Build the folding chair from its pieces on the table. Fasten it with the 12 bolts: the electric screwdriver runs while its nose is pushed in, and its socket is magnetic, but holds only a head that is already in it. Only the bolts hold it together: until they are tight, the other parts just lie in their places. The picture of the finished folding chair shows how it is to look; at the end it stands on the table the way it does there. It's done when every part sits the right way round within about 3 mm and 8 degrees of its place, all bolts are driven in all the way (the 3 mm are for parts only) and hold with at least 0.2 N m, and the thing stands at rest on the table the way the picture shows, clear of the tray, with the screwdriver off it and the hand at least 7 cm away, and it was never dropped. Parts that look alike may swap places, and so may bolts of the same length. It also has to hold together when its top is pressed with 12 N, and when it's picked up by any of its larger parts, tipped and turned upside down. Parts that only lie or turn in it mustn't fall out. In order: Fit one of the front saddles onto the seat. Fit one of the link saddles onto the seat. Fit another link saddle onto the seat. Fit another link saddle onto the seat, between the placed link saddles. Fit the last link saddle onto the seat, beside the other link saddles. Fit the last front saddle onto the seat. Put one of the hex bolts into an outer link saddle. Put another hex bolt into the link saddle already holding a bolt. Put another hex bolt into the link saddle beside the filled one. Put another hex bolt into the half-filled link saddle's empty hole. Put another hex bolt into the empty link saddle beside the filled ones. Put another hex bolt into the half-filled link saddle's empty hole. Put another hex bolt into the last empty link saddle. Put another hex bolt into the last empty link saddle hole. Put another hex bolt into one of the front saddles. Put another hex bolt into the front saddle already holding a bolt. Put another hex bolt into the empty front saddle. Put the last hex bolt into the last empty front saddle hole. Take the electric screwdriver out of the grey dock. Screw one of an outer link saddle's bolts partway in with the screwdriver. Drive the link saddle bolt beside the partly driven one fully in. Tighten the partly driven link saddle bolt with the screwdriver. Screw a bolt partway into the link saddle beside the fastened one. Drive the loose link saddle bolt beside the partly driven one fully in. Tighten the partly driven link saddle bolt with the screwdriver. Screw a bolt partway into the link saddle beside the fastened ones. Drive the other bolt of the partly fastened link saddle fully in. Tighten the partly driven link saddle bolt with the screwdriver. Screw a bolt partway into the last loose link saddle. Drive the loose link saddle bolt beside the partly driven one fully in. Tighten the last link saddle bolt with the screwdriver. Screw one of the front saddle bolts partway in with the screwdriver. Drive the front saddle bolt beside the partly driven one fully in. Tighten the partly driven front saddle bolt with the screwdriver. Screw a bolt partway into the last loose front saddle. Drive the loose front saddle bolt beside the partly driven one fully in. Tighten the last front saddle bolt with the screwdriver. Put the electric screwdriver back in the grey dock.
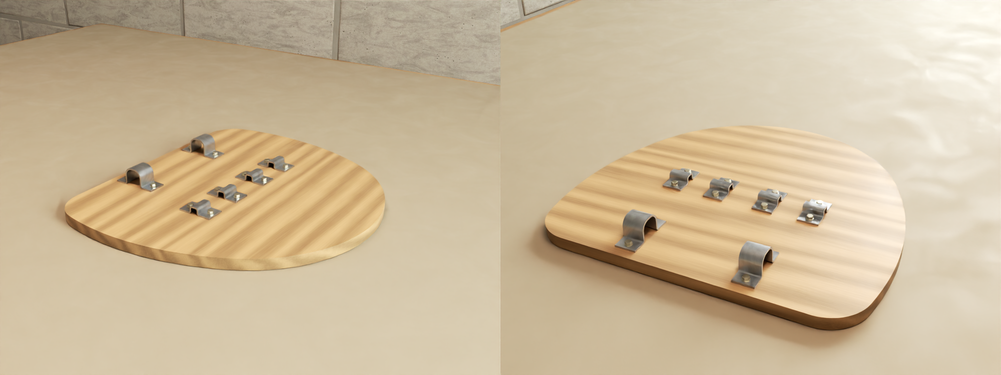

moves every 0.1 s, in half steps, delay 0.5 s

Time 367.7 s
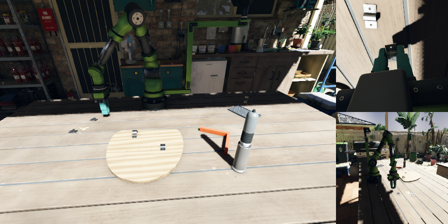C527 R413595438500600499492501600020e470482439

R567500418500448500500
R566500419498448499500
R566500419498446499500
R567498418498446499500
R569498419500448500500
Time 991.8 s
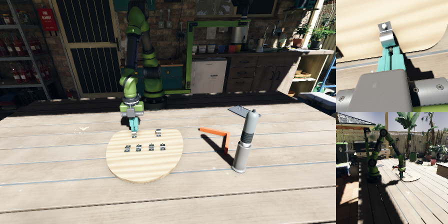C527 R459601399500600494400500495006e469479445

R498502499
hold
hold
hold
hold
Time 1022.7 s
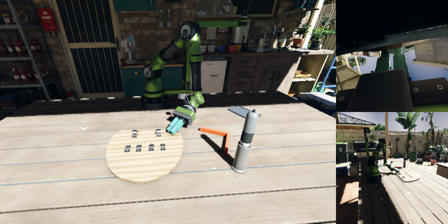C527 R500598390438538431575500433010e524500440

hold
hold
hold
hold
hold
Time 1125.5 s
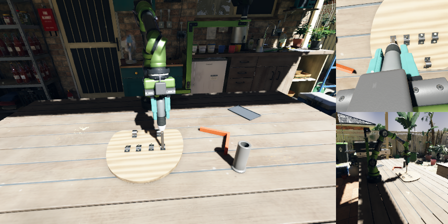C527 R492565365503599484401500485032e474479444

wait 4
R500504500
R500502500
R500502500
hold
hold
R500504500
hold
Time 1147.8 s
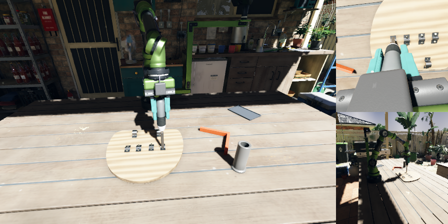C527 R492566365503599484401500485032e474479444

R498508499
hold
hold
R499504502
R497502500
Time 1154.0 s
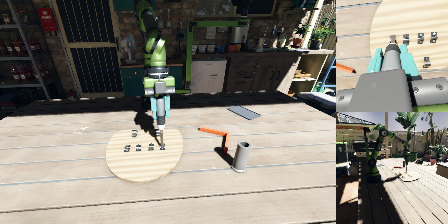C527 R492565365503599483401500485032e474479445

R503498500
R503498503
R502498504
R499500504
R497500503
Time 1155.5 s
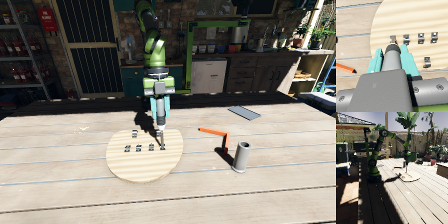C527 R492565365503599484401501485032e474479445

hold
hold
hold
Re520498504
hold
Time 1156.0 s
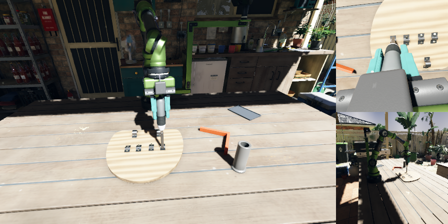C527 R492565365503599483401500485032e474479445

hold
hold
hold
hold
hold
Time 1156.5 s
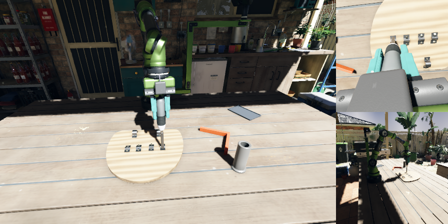C527 R492565365503599483401500485032e477479445

hold
hold
hold
hold
hold
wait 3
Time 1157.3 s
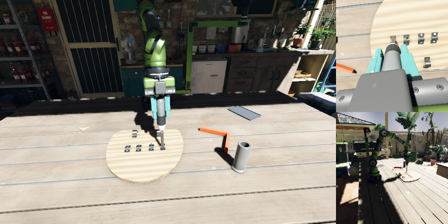C527 R492565365503599483401500485032e477479445

hold
hold
hold
hold
hold
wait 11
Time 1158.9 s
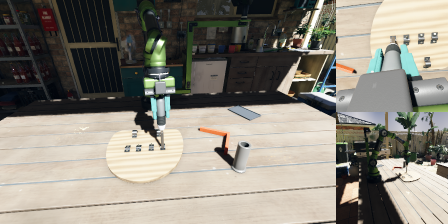C527 R492565365503599483401500485032e477479445

hold
hold
hold
hold
hold
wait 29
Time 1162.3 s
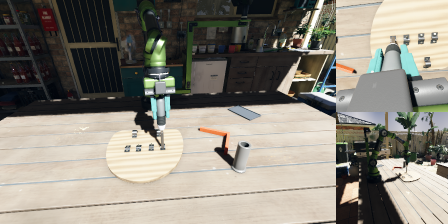C527 R492565365503599483401500485032e477479445

hold
hold
hold
hold
hold
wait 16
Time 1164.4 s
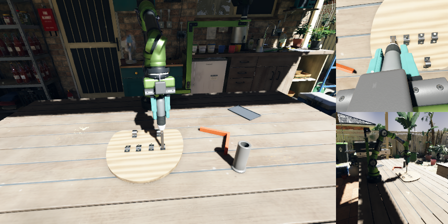C527 R492565365503599483401500485032e477479445

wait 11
R500500500
R500502500
R498504499
R498508499
R500510500
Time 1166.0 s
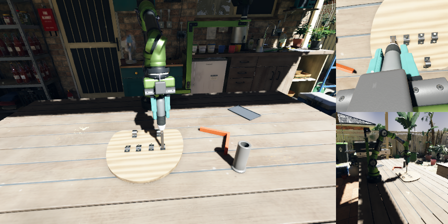C527 R492565365503599483401500485032e477479445

R500510500
R500510500
hold
hold
hold
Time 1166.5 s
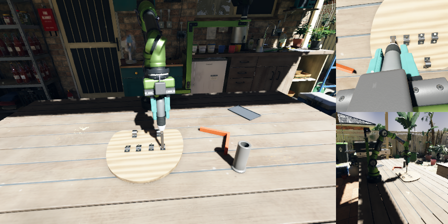C527 R492565365503599484401500485032e477479445

hold
hold
hold
hold
R500506503
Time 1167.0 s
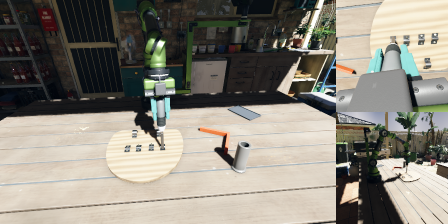C527 R492565365503599483401500485032e477479444

R500502503
hold
hold
hold
hold
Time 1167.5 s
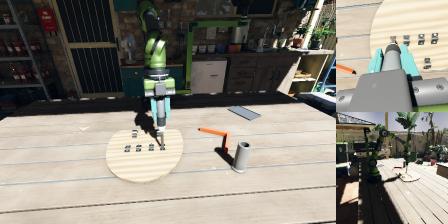C527 R492565365503599483401500485032e477479445

hold
hold
hold
hold
hold
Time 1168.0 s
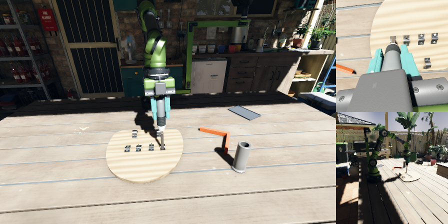C527 R492565365503599483401500485032e477479445

hold
hold
hold
hold
hold
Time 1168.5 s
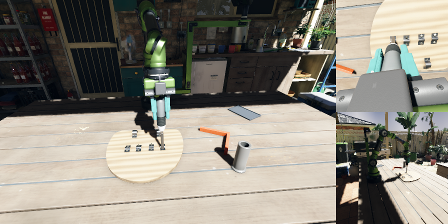C527 R492565365503599483401500485032e477479445

hold
hold
hold
hold
hold
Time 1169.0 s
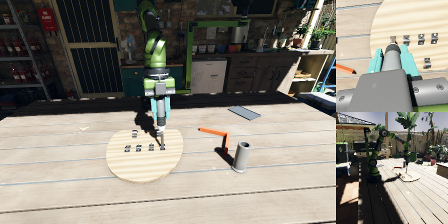C527 R492565365503599483401500485032e477479445

hold
hold
hold
hold
hold
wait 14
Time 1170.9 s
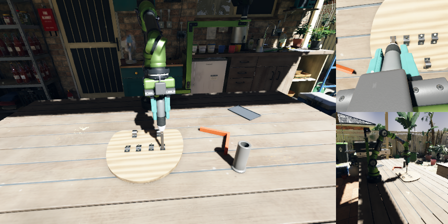C527 R492565365503599483401500485032e477479445

hold
hold
hold
hold
hold
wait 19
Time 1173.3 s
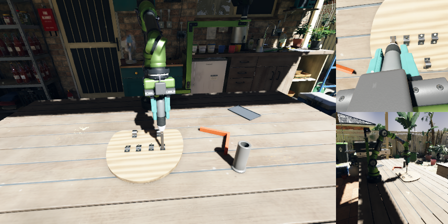C527 R492565365503599483401500485032e477479445

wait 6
R500504500
hold
R500506500
R500508500
R500508500
hold
hold
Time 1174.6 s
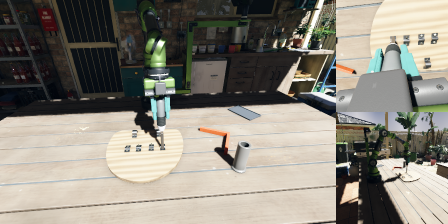C527 R492565365503599483401500485032e477479445

hold
hold
R500502500
hold
hold
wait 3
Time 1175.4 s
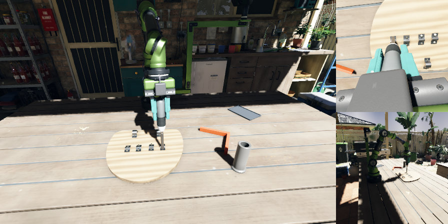C527 R492565364503599484401500485032e477479444

hold
hold
hold
hold
hold
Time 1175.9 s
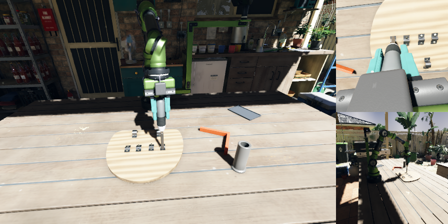C527 R492565364503599484401500485032e477479444

hold
hold
hold
hold
hold
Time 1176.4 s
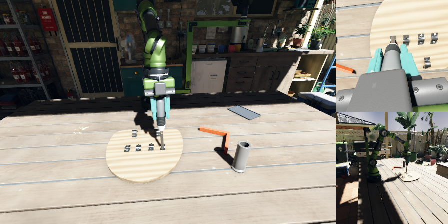C527 R492565364503599484401500485032e477479444

hold
hold
hold
hold
hold
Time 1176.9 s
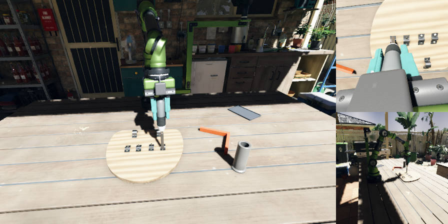C527 R492565364503599484401500485032e477479444

hold
hold
hold
hold
hold
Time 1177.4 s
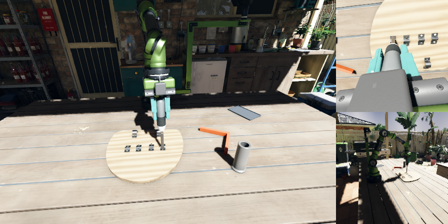C527 R492565364503599484401500485032e477479444

hold
hold
hold
hold
hold
hold
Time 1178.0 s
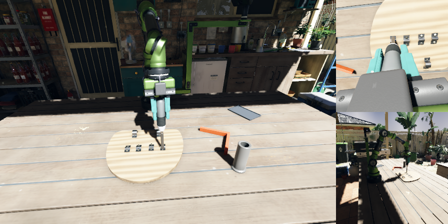C527 R492565364503599484401500485032e477479444

hold
hold
hold
hold
hold
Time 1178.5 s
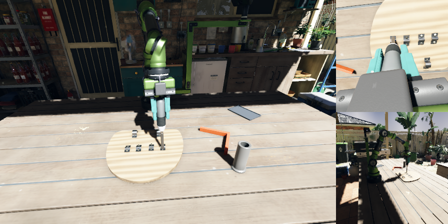C527 R492565364503599484401500485032e477479444

hold
hold
hold
hold
hold
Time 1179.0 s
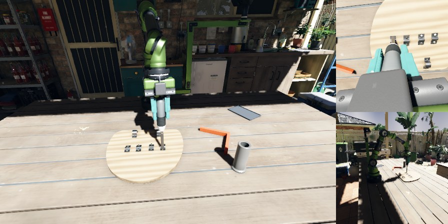C527 R492565364503599484401500485032e477479444

hold
hold
hold
hold
hold
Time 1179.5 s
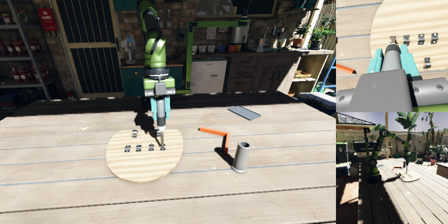C527 R492565364503599484401500485032e477479444

R500504503
R500506503
R500510503
hold
R502508501
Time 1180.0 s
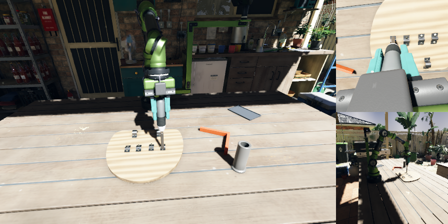C527 R492565364503599484401500485032e477479444

hold
hold
hold
R500502503
R500500503
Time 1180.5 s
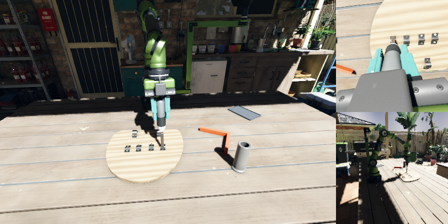C527 R492566365503599483401500485032e477479445

hold
hold
hold
hold
hold
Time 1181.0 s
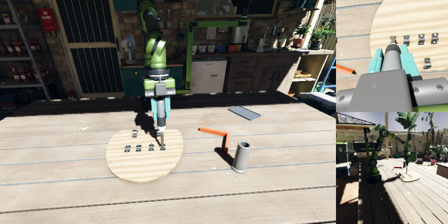C527 R492565365503599483401500485032e477479445

hold
hold
R500502500
hold
hold
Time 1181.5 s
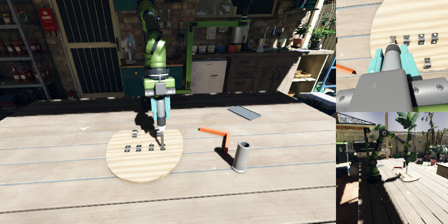C527 R492565365503598483401500485032e477479445

hold
hold
hold
hold
hold
